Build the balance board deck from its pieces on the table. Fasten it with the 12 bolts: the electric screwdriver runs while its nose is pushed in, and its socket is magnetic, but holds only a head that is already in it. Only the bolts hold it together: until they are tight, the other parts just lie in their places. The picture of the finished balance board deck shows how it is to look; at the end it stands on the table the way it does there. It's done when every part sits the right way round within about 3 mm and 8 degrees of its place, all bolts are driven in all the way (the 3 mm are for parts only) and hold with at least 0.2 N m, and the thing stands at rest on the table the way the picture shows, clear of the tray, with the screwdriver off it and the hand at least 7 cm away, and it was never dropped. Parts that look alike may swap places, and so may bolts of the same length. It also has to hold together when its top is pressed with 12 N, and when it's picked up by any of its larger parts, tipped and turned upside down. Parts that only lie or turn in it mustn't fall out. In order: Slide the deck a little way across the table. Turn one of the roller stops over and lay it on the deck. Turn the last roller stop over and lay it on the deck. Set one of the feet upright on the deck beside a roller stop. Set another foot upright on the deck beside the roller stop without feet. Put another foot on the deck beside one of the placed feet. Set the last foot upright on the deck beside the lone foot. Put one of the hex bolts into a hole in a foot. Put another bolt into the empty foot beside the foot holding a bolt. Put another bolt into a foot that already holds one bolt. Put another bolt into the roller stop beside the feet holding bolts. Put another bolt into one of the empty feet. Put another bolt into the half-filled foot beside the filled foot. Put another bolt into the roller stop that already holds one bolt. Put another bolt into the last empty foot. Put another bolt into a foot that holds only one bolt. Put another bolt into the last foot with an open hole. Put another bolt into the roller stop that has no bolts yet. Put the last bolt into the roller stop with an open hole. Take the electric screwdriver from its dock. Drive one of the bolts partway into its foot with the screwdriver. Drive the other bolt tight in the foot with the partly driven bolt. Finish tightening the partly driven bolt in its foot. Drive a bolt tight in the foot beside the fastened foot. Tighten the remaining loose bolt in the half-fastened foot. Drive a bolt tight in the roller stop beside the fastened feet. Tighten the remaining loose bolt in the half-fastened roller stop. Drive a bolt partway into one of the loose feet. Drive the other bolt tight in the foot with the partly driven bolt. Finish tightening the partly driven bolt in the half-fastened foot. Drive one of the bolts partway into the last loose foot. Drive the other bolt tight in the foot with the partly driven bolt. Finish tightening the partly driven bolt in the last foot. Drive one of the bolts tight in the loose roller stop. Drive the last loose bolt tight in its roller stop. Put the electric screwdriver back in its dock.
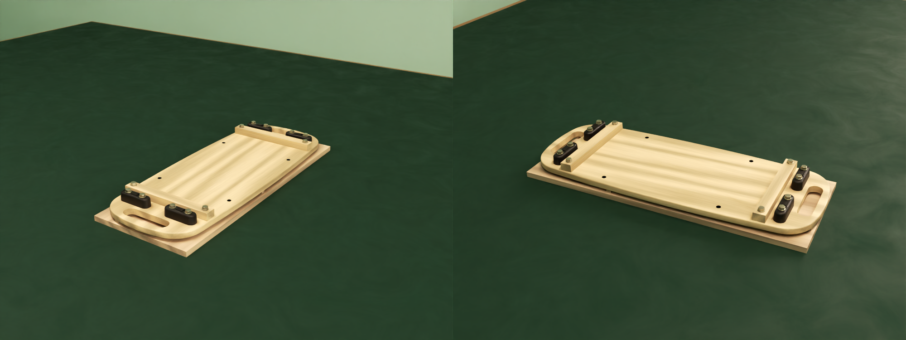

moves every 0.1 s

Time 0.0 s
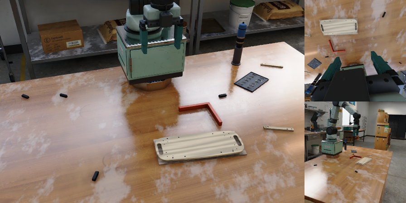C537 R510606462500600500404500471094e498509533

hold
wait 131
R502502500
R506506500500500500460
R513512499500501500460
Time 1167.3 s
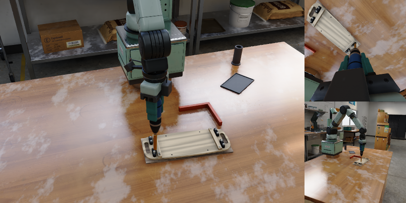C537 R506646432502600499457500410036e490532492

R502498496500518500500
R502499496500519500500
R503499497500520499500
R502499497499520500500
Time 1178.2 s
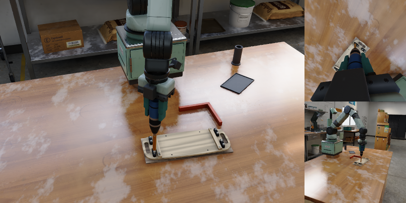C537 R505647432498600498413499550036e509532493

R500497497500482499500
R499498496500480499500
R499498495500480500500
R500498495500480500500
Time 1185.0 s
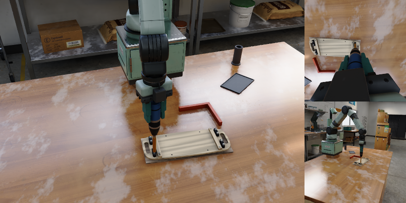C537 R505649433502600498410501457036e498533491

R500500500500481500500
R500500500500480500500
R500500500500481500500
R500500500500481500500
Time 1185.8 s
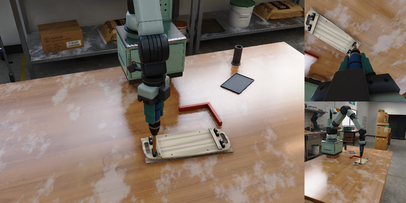C537 R505649433502600499447501415036e492533490

R500500500500481500500
R500499500500482500500
R500500500500488500500
hold
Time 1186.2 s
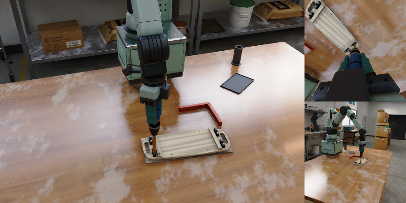C537 R505649433502600500465501406036e489534490

hold
hold
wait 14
R500499500
hold
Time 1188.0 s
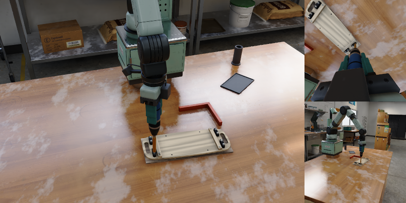C537 R505649433502600500465501406036e489534490

hold
hold
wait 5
R500496500
R500493500
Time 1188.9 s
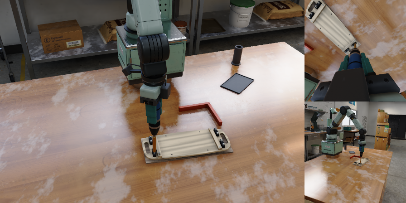C537 R505649433502600500465501406036e489534490

R501491499500502500500
R501492499500507499500
R502494498500513499500
R502497497500517500500
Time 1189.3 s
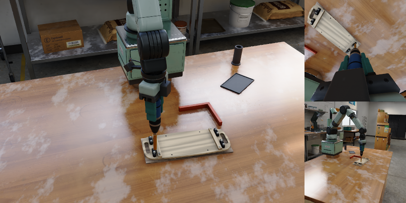C537 R506646432503600500454501411036e490532492

R502498497500518500500
R502499497500519500500
R502499497500520500500
R502500497500518500500
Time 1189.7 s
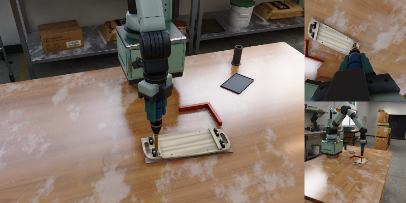C537 R507646431503600499434501425036e493533491

R501499497500515500500
R501499498500510500500
hold
R501499500
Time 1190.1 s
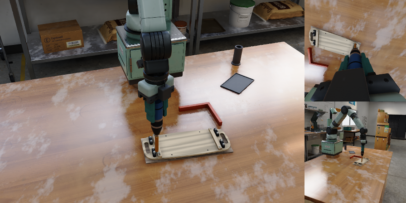C537 R507646430502600499423501436036e495533491

hold
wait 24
R499500501
R497503503
R495505505
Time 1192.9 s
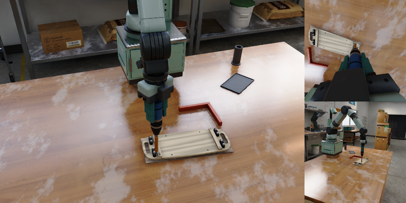C537 R506647431502600499423501436036e495533491

R495505506
R497503504
R498501501
hold
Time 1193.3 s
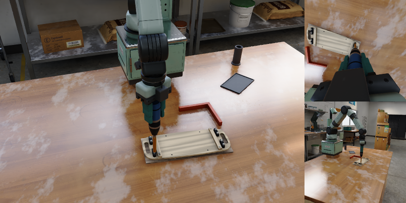C537 R505649432502600499423501436036e494533491

hold
hold
hold
hold
R500498501
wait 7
R501499500
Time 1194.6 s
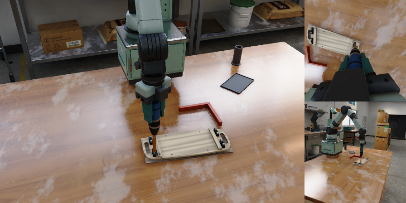C537 R505649432502600499423501436036e494533491

hold
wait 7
R500500500
hold
R500501500
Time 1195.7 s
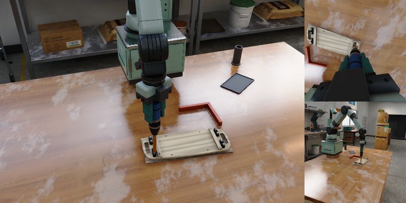C537 R505649432502600499423501436036e494533491

hold
R500500500
R500500500
R500501500
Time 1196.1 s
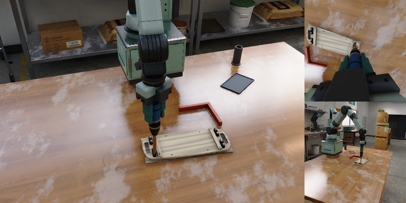C537 R505649432502600499423501436036e494533491

hold
R500500500
hold
hold
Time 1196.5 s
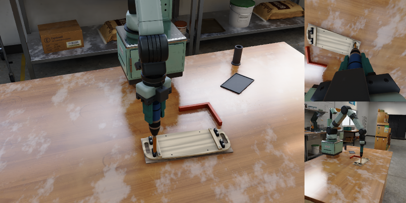C537 R505649432502600499423501436036e494533491

hold
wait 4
R500500500499503500500
R500500500499510500500
R500500500500517500500
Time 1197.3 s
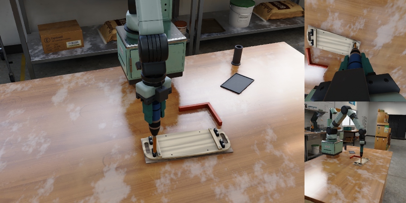C537 R505649432502600498421501438036e495533491

R500500500500519500500
R500500500500520500500
R500500501500519501500
R501500501500520500500
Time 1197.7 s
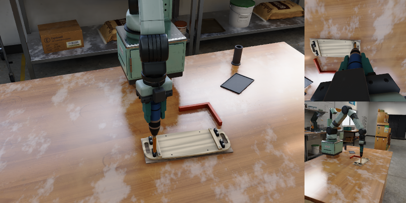C537 R505649432501600498406501465036e498533491

R501500500500519500500
R500500500500519500500
R500500500500519500500
R500500500500520500500
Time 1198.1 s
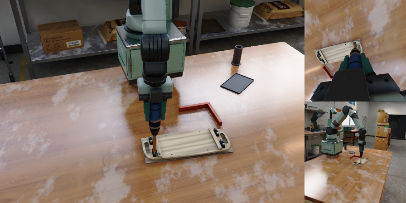C537 R505649433501600498400500492036e501532492

R500500500500520500500
R500500500500519500500
R500500500500519500500
R500500500500519500500
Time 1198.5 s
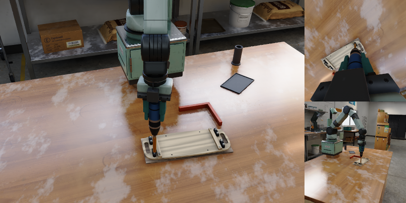C537 R505649433500600498402500520036e505533492

R501500500500519500500
R500500500500520500500
R501500500500519500500
R500500500500517500500
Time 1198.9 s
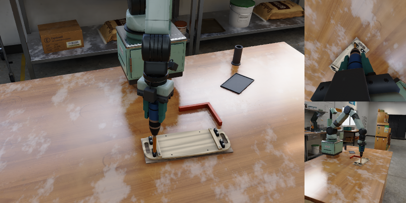C537 R505649432499600498411500546036e508533492

hold
R500500500500503500500
hold
hold
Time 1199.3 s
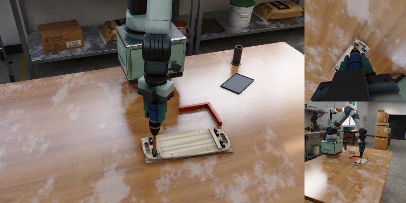C537 R505649432499600498416500554036e509533492

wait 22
R500499500
R499497500
R500494500500499500500
R500491499500497500500
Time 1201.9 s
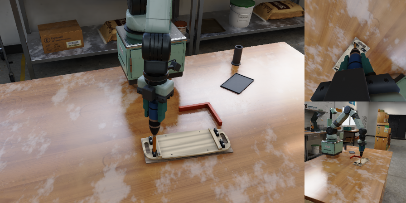C537 R505648433499600498415500553036e509533493

R501491499500493500500
R500494497500487500500
R500497496500483500500
R499498496500481500500
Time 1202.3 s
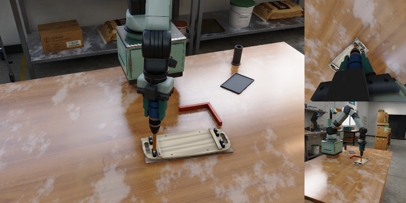C537 R505646431499600498407500536036e507532493

R499498496500480500500
R499498496500480500500
R500499496500482500500
R500499497500486500500
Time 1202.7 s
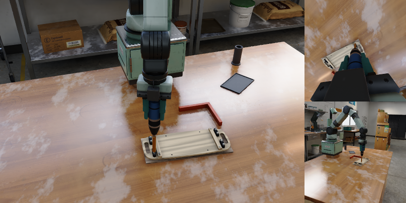C537 R505646430500600498400500510036e504532492

R500499498500491500500
hold
R500499500
hold
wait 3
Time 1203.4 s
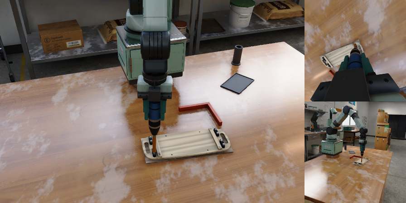C537 R505646430500600498400500505036e503533492

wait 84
R500500502
R499503505
R500504507
R500505508
